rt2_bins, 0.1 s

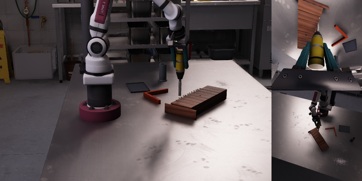R 337 41 194, 19 32 -93, -86 50 0, 37. Camera 49 -1636 621, 6 95 -30, 100 -6 -1

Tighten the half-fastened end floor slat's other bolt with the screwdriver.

0 128 127 127 128 128 128 168
